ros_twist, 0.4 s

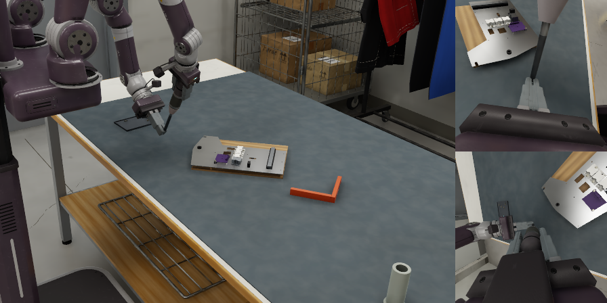R 429 -97 234, 19 48 -85, 19 -87 -45, 36. L 410 0 66, 9 -75 -66, -99 -12 0, 2. Base. Camera -430 -1482 845, 54 71 -45, 80 -59 2

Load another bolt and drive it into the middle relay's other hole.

right_twist: {linear: {x: 0.000, y: 0.005, z: -0.013}, angular: {x: 0.00, y: 0.00, z: 0.00}}
right_gripper: {position: 0.026}
left_twist: {linear: {x: 0.000, y: 0.000, z: 0.000}, angular: {x: 0.00, y: 0.00, z: 0.00}}
left_gripper: {position: 0.000}
cmd_vel: {linear: {x: 0.000, y: 0.000}, angular: {z: 0.000}}
